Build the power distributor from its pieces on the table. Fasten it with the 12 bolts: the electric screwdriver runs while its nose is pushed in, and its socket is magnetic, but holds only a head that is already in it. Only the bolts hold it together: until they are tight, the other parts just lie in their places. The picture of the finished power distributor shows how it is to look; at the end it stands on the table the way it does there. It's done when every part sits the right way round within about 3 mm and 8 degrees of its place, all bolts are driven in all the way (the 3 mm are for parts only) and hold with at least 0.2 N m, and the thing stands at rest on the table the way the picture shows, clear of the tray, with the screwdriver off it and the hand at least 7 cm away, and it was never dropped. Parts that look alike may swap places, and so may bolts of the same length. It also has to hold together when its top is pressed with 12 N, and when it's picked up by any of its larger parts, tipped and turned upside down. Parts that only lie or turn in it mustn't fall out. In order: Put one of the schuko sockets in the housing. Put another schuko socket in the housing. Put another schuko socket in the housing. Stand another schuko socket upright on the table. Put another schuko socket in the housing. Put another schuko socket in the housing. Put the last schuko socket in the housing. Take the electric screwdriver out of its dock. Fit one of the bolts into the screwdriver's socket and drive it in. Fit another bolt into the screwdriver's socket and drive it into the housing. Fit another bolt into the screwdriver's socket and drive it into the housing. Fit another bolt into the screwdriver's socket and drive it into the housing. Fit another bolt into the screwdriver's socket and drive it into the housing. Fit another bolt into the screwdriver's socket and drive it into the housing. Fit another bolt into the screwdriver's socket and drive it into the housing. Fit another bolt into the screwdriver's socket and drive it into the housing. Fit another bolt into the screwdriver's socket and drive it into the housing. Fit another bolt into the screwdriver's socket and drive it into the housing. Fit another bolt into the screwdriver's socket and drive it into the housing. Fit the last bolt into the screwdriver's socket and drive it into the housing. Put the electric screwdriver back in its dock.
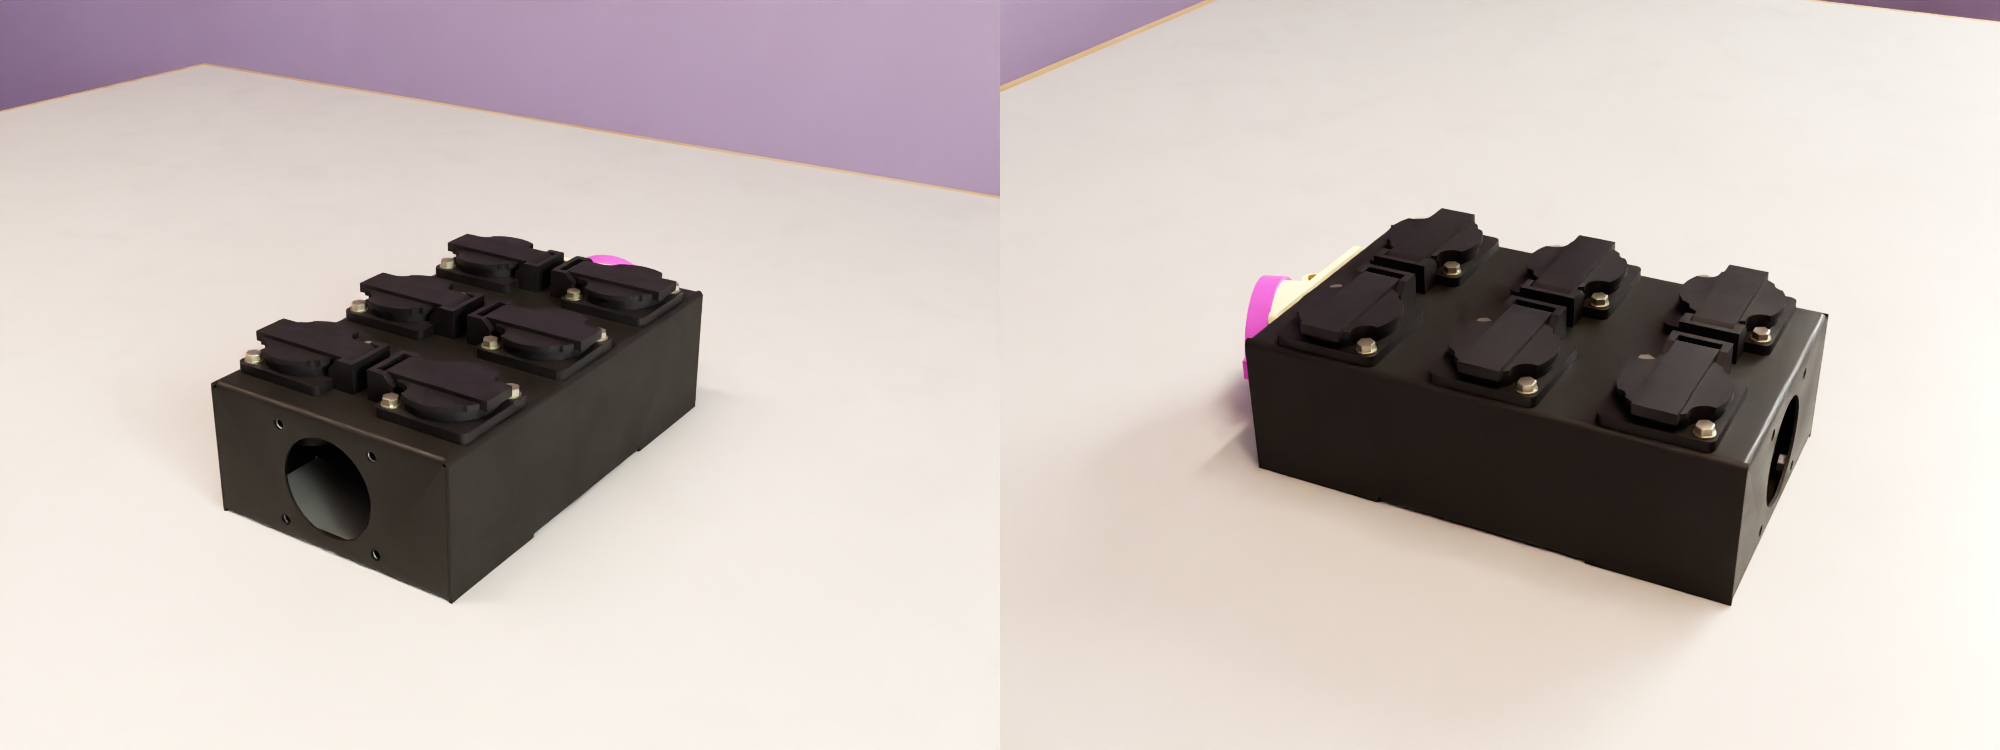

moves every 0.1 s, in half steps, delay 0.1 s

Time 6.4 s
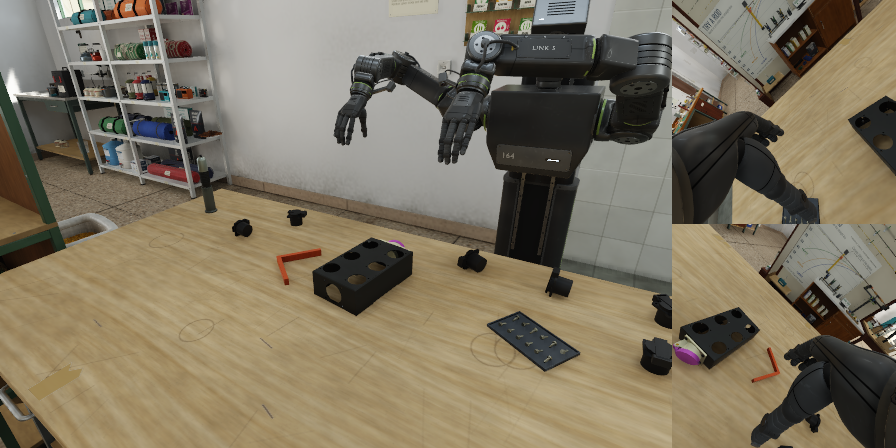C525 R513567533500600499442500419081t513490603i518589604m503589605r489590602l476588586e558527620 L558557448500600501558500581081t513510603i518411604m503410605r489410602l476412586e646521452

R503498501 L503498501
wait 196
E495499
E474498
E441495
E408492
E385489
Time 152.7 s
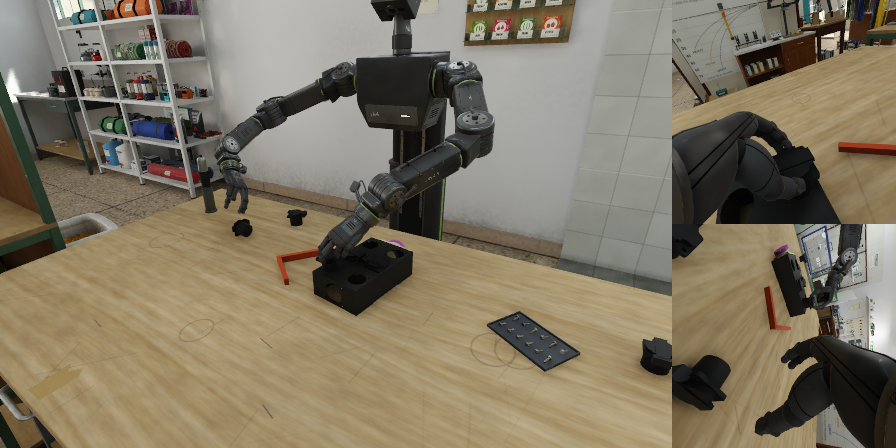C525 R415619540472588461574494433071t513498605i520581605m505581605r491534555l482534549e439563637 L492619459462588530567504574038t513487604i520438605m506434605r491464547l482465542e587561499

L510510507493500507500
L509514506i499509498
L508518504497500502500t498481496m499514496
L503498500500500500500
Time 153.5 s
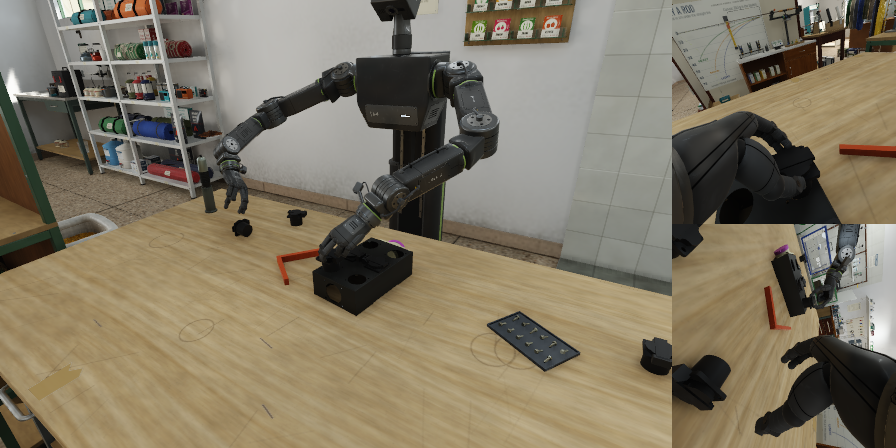C525 R415619540472588461574494433071t513498605i520581605m505581605r491534555l482534549e439563637 L493619460459587528567508574037t514486604i520438605m505434605r491464547l482465542e589561499

hold
Lm500513497
hold
hold
hold
hold
hold
hold
hold
hold
hold
Li499509498
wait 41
L505492504
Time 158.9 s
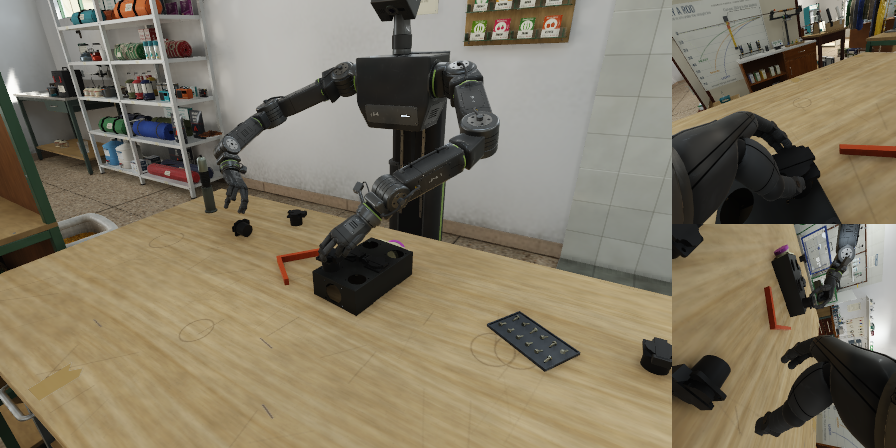C525 R415619540472587461574494433071t513498605i520581605m505581605r491534555l482534549e439563637 L493619460459587527567508574037t513485604i520438605m506434605r491464547l482465542e589561499

L507482503503498500500
L507476500512498499500
L507476495520498500500t501480496
L503482498520498500500t502480496
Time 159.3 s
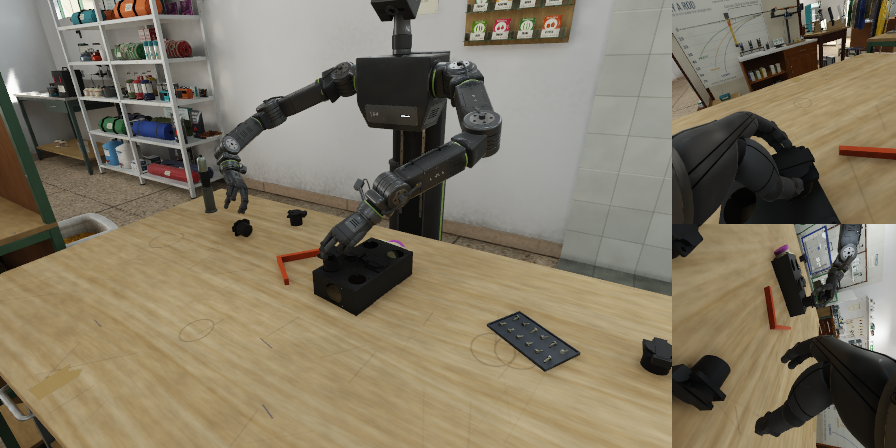C525 R416619540472587461574494433071t513498605i520581605m505581605r491534555l482534549e439563637 L493616459459585533566503575037t511486604i520438605m506434605r491464547l482465542e590560499

Lm499513496
Lt503480496
hold
hold
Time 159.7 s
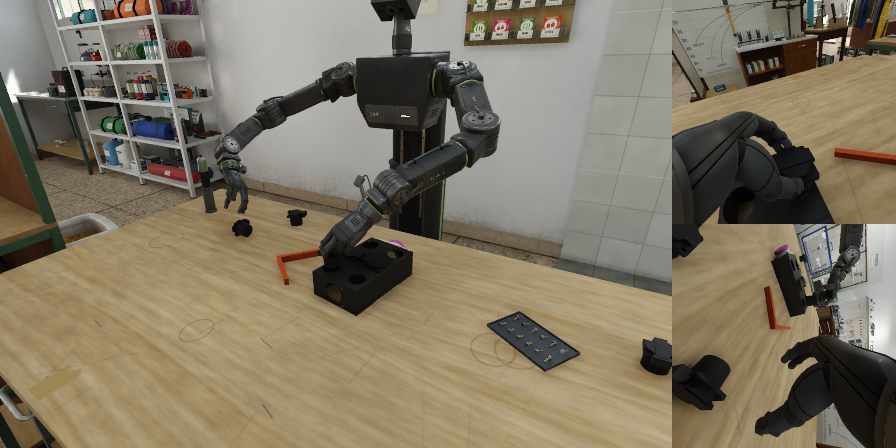C525 R415619540472588461574494433071t513498605i520581605m505581605r491534555l482534549e439563637 L493615459459584536566500575037t512486604i520438605m505434605r491464547l482465542e589560499

hold
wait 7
Lt502480496
hold
hold
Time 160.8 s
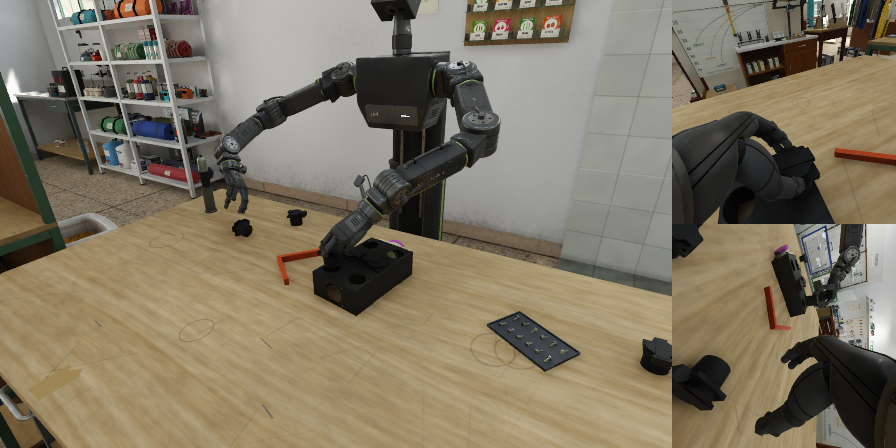C525 R415619540472588461574494433071t513498605i520581605m505581605r491534555l482534549e439563637 L493615459459584536566500575037t513486604i520438605m505434605r491464547l482465542e589560499

hold
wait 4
Lm499512497
hold
hold
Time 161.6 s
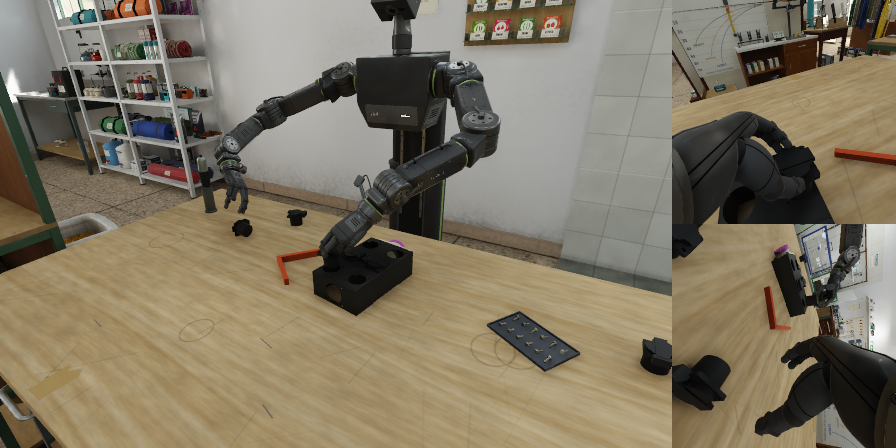C525 R415619540472587461574494433071t513498605i520581605m505581605r491534555l482534549e439563637 L493615459459584536566500575037t513486604i520438605m504434605r491464547l482465542e589560499

Lm500512497
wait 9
Lt501480496
hold
hold
hold
hold
hold
hold
L503500500
L500504500503500498500
L499508498505500494500t500480496
L497510500
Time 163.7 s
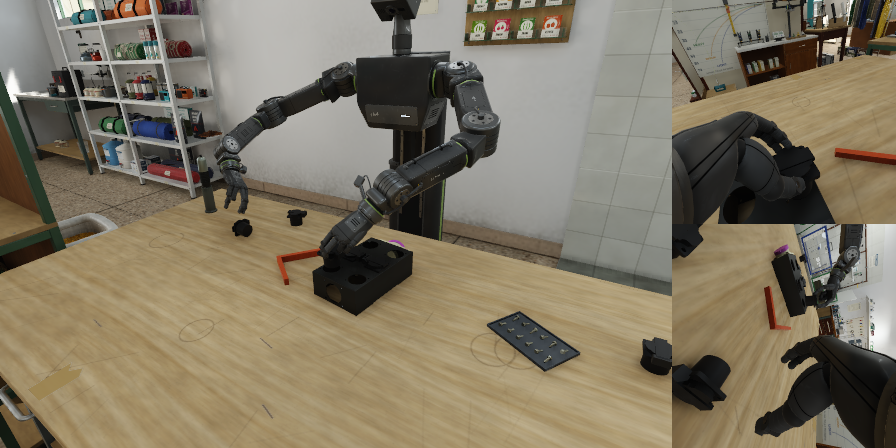C525 R415619540472587461574494433071t513498605i520581605m505581605r491534555l482534549e439563637 L493615459459584537566499575037t513486604i520438605m504434605r491464547l482465542e588561499

L498510501
L501508502
L501506502t501480496
L502504499
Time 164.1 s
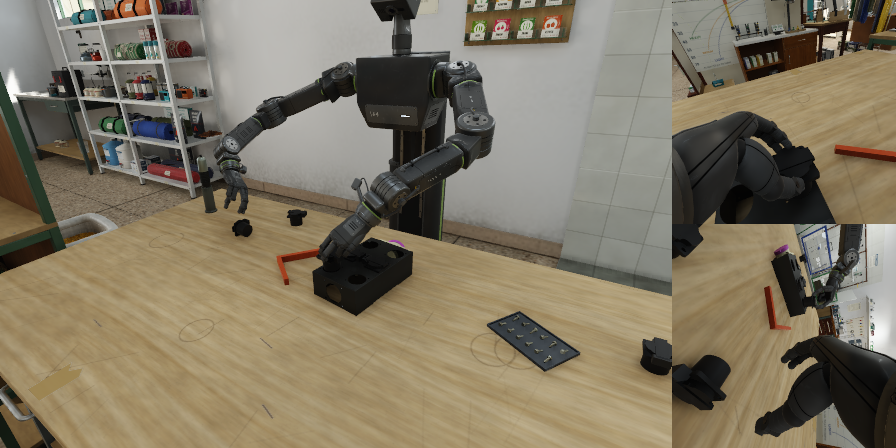C525 R415619540472587461574494433071t513498605i520581605m505581605r491534555l482534549e439563637 L493617459461584538566496575037t512486604i520438605m504434605r491464547l482465542e586561500

L498504497m501512497
L498500497
L496498498
L499498498497500502500
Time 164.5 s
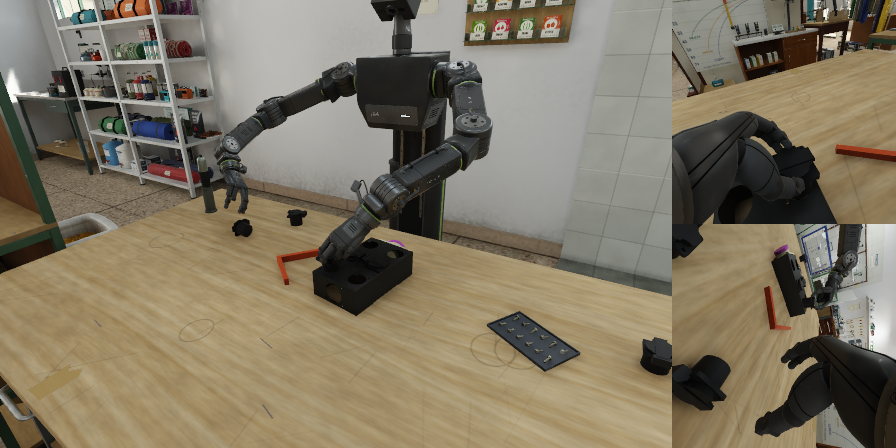C525 R415619540472588461574494433071t513498605i520581605m505581605r491534555l482534549e439563637 L492618458461584538566496575037t512486604i520438605m505434605r491464547l482465542e584562500

L500498500495500503500
L502500503492500506500
L505502504493500507500
L505504504491500509500
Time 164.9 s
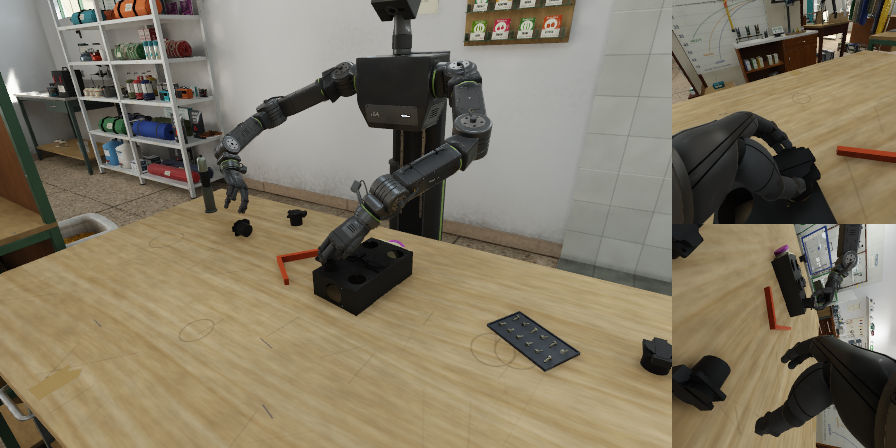C525 R416619540472587461574494433071t513498605i520581605m505581605r491534555l482534549e439563637 L492618458460584536566499575037t513487605i520439605m505435605r491464547l482465542e586563500

L505504504491500509500
L505504504491500509500
L505504504491500509500
L505504504491500509500
